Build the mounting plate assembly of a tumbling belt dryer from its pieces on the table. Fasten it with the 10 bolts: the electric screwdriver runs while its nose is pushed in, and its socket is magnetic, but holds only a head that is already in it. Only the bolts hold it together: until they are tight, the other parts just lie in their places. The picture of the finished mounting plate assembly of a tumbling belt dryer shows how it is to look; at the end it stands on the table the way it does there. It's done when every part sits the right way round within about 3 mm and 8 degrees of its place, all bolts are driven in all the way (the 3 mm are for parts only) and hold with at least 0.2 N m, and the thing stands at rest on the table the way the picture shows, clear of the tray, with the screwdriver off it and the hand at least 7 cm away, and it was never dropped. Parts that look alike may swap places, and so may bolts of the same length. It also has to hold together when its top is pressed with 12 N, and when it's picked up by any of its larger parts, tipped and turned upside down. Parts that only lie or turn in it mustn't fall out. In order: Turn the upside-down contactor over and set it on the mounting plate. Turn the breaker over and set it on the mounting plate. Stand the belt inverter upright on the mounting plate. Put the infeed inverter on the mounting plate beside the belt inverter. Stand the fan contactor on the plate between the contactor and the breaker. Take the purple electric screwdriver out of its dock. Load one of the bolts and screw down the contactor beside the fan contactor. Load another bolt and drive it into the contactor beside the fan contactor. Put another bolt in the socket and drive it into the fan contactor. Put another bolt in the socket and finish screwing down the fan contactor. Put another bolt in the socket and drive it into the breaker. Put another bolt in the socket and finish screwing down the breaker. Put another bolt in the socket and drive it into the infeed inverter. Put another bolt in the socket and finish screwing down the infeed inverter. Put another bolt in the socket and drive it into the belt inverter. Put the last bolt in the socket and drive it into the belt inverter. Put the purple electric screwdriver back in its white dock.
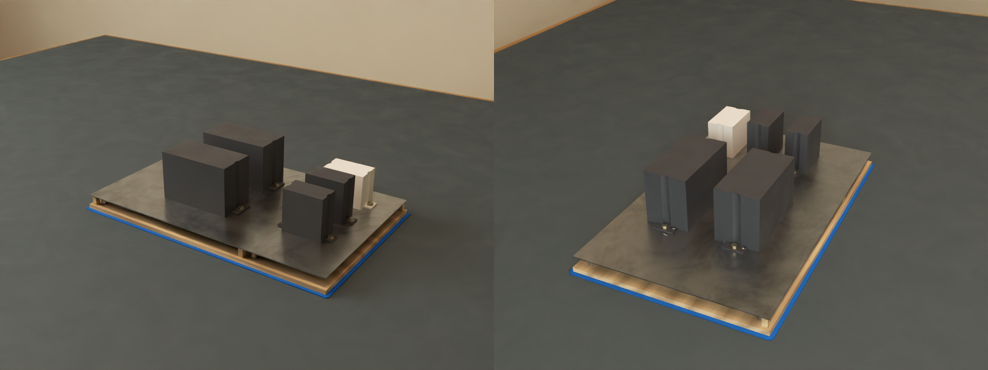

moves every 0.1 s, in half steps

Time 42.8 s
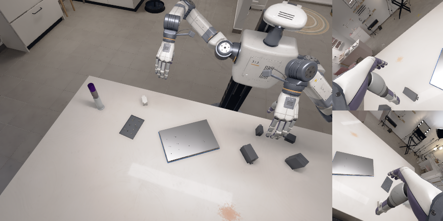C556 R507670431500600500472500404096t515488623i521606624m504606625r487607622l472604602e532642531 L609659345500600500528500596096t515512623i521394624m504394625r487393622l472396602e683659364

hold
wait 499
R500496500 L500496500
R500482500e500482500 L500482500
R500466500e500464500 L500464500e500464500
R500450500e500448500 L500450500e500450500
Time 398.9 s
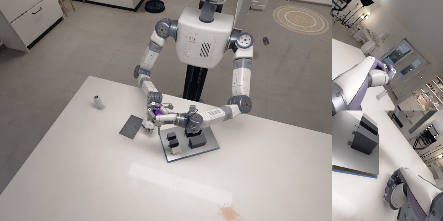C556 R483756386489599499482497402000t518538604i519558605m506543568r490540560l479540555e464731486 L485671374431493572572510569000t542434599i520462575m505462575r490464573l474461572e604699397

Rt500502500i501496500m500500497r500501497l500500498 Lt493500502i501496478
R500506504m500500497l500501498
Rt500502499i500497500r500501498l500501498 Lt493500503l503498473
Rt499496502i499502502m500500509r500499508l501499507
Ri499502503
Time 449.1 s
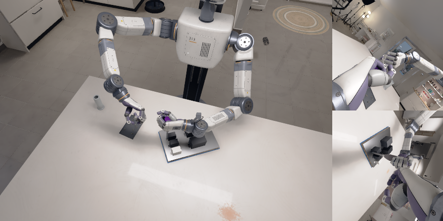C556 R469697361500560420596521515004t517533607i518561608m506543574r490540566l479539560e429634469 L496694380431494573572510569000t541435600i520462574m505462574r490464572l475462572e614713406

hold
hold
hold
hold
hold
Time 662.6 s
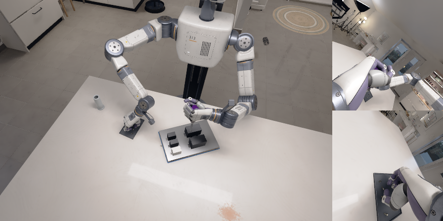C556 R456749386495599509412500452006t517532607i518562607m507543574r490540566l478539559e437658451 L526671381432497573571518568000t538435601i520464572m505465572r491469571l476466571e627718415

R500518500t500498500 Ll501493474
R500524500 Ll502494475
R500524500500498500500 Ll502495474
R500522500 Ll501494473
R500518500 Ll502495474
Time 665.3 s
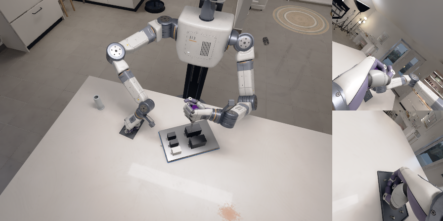C556 R456755386494599509413500451000t518540604i519555605m507543567r490540559l479540553e438662450 L526671381432497573571518568000t538435601i520464572m505465572r491469571l476466571e627718415

Ri500499500m500500497l500501498 Ll501494473
Rt500499501i500501501m500500497r500501498l500501498 Ll502495475
Ri500501502m500501501r500501501l500500501 Ll501493474
Rt500501500i500499501m500501503r500500502l500499503 Ll502494475
Rt500504498i500497499m500501502r500500501l500500502 Ll502495474
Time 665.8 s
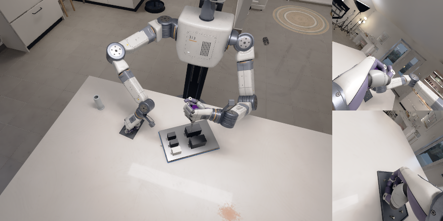C556 R456755386495599509413500451000t518539605i519554606m507544565r490542558l478541553e438662450 L526671381432497573571518568000t538435601i520464572m505465572r491469571l476466571e627718415

Ri500496499m500500499r500501499l500501499 Ll501494473
R500500500t500504499m500500498 Ll502495474
Rm500500498r499501498 Ll501494473
Rl500500499 Ll502495474
Rt501505498i501495498m500501499 Ll501494473
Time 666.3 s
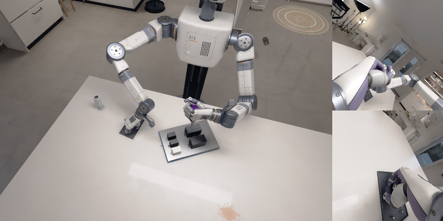C556 R456755386495599509413500451000t518541605i519554607m507544564r490543557l478542552e438662450 L526671381432497573571518568000t538435601i520464572m505465572r491469571l476466571e627718415

Ll502495474
Ll501494473
R500500500t500504498 Ll502495475
R500496500i500496498 Ll501493474
R500488500t500503499i500497499 Ll502494475
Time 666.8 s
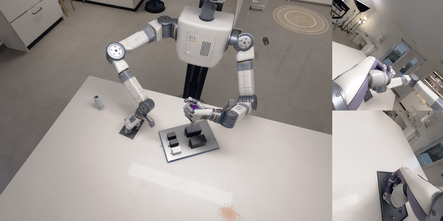C556 R456755386495599509413500451000t518541605i519554607m507545563r489543556l478541551e438662450 L526671381432497573571518568000t538435601i520464572m505465572r491469571l476466571e627718415

R500480500t500502499l501500500 Ll502495474
R500478500m500499501r500500501 Ll501494473
R500480502i500498498l501500501 Ll502495474
R500484502m500499502 Ll501494473
Rr500500501l501499501 Ll502495474
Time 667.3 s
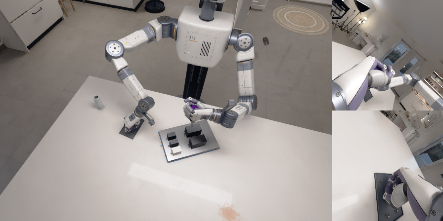C556 R456750386495599509413500451000t518541606i519554607m507544564r490543557l478541552e437660451 L526671381432497573571518568000t538435601i520464572m505465572r491469571l476466571e627718415

Rt500501499m499500502r500499501l500499501 Ll501494473
Rr500499501 Ll502495474
Rr500500501l500500501 Ll501494473
Rt500501500i500498499m500500501 Ll502495474
Rr500500501 Ll501494473
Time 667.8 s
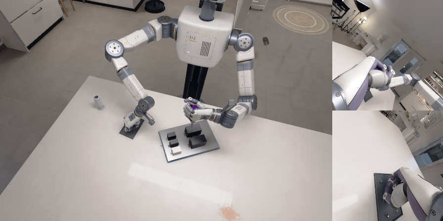C556 R456750386495599509413500451000t518540605i519554607m506544566r490542559l478541553e437660451 L526671381432497573571518568000t538435601i520464572m505465572r491469571l476466571e627718415

Ll502495474
Ll501494473
Ll502495474
Ll502494475
Ll502493474
Lt496498500l502495475
Ll501494473
Ll502495474
Ll501494473
Ll502495474
Ll501494473
Ll502495474
R500496500 L498498500l501494475
R500492500500498502500 L496498500l501493474
R502488500498494504500 L492498498l502495475
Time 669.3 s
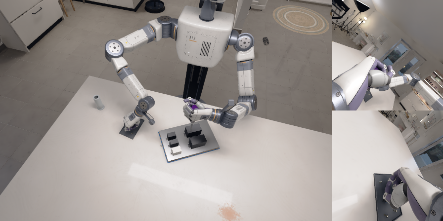C556 R456749386494599509413499450000t518540606i519554607m506544566r490542559l478541554e437659451 L526671381432497573571518568000t538435602i520464572m505465572r491469571l476466571e626718415

R504486502498490506500 L488498498l501494473
R508486502498486510500 L484500498t496497499l502495474
R510486502496482514500 L482500498l501494473
R514486502496478518500e506486492 L482498498l502495474
R516484500496474520500 L482496500l501494473
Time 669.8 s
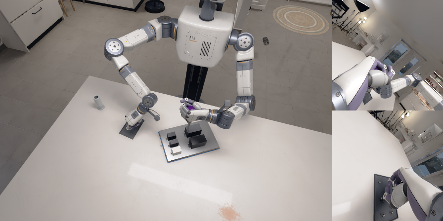C556 R458745386481598504423488438000t518540606i519554607m506544566r490542559l478541554e437657451 L522671380432497573571518568000t538435601i520464572m505465572r491469571l476466571e623718414

R518486500494472520500 L482498500l502495474
R518490502494472520500e498512502 L482500498l502494475
R518490502494472522500 L480498496l501493474
R518490500496470522500e498516502 L480498496l502495475
R520488498494470522500e496516506 L482498498l501494473e486490500
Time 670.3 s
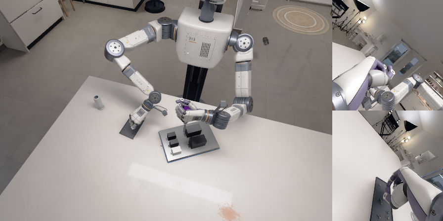C556 R462742385464593492445472421000t518540606i519554607m506544566r490542559l478541554e437658451 L517671380432497573571518568000t538435601i520464572m505465572r491469571l476466571e619718411

R518492502494470522500e492524510 L484500500l502495474
R518490502494472522500e492522512 L482498500l501494473e488490500
R516494504496472522500 L482502498l502495474
R516488500494470522500e494508510 L482496496l501494473
R516494502494470522500e492518514 L482502500l501493474
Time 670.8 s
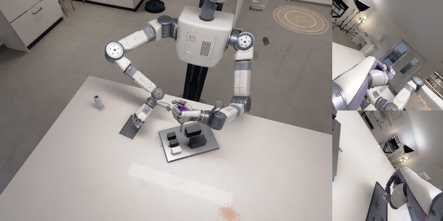C556 R466739385450584477474460412000t518540606i519554607m506544566r490542559l478541554e436662453 L512671379432496573571518568000t538435601i520464572m505465572r491469571l476466571e616716411

R516490500494470520500e488520520 L480496498l502495475
R514492502494472520500e486520522 L480498498l501494473
R514492502494470522500e486520524 L482500498l501493474
R514492502494470522500e486520524 L482500498l502495474
R516490502494470522500e484518526 L484498498l502494475
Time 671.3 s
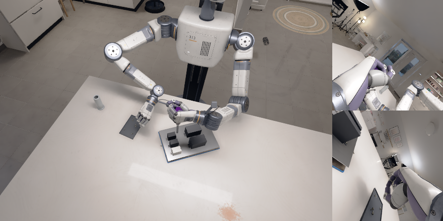C556 R469736384444572459505453412000t518540606i519554607m506544566r490542559l478541554e433667458 L507671378432497573571518568000t538435601i520464572m505465572r491469571l476466571e612716410

R514492504494472522500e484518530 L482498498l501494473
R514490502494470520500e484514532 L482496498l502495474
R514490504494470522500e484514532 L480498500l502495475
R514492502494470522500 L480500498t496497498l501494473
R514490500494470522500e488502526 L480498496l501493474
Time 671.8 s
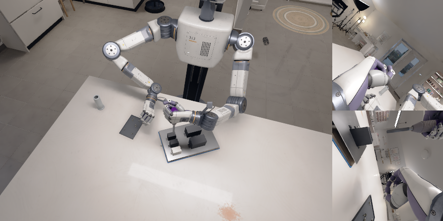C556 R473733384444558441536453419000t518540606i519554607m506544566r490542559l478541554e429671465 L502671378432497573571518568000t538434601i520464572m505465572r491469571l476466571e608715409

R512490502494470520500e486504532 L480500496l502495474
R512490504496472520500 L482500500l501494475
R512490504494470522500e486500528 L482500500l501494473
R514490500494470522500e488502532 L484498498t496498500l502495474
R512492502494470522500 L484500496l502495475
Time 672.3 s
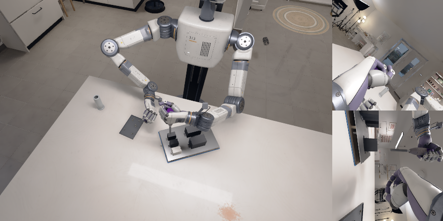C556 R476730384452545425564460435000t518540606i519554607m506544566r490542559l478541554e426671472 L498671377432497573571518568000t538434601i520464572m505465572r491469571l476466571e604714408

R510490502494470520500e488496530 L482498498l501494473
R512492504496470520500e488502532 L482500498l501493474
R512490502496470522500 L480498496l502495474
R512488502494470522500 L482496498l501494475
R512490500494470522500 L482498500l501493473
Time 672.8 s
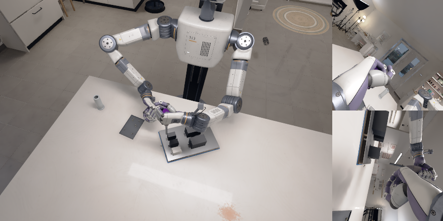C556 R480727384466533412585471456000t518540606i519554607m506544566r490542559l478541554e423670479 L493671376432497573571518568000t538435601i520464572m505465572r491469571l476466571e600713408

R512490500494470520500 L484500498l502495474
R510490498494470520500 L482500498l502495475
R510490498494472520500 L482498498t496498500l501493473
R510490498496472522500 L482498500l501493474
R510490500496472520500e496494514 L482498500l502495474
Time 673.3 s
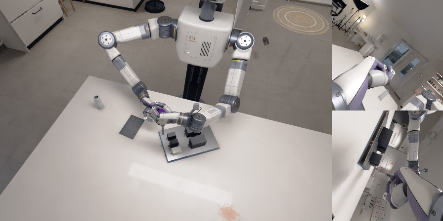C556 R484724383484524404597487480000t518540606i519553607m506544566r490542559l478541554e421666482 L489671376432497573572518568000t538435601i520464572m505465572r491469571l476466571e596711407

R510492500496474520500 L482498498l501494475
R508494500496478516500 L482498496l501493473
R506492498496480514500 L484500498l502495474
R504494498498486510500 L488500498l502495475
R504494500498490508500 L492498500l501493473
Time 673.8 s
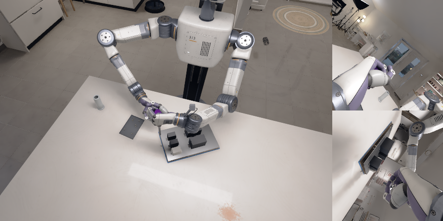C556 R486723383497520402600499497000t518540606i519553607m506544566r490542559l478541554e421664483 L485671375432497573572518568000t538435602i520464572m505465572r491469571l476466571e592710407

Ll501493474
Ll502495474
L500498500l501494475
Ll501493473
R500500500 Lt495498499l502495474
Ll502495475
Ll501494473
Ll501493474
Ll502495474
Ll501494475
Ll501493473
Ll502495474
Ll502495475
Ll501494473
Lt496498500l501493474
Ll502495474
Ll501494475
Ll501493473
Lt496498499l502495474
Ll502495475
Ll501493473
Ll501493474
Ll502495474
Ll501494475
Ll501494473
Ll502495474
Ll502495475
Ll501493473
Ll501493474
Ll502495474
Li501494480l501494475
Ll501493473
Ll502495474
Ll502495475
Ll501494473
Ll501493474
Ll502495474
Ll501494475
Lt497498500l501493473
Ll502495474
Ll502495475
Lt496498500l501493473
Ll501493474
Ll502495474
Ll501494475
Li500493480l501494473
Ll501495474
Ll502495475
Ll501493473
Lt496497499l501493474
Ll502495474
Ll501494475
Ll501493473
Ll502495474
Li501494480l502495475
R502500500 Ll501493473
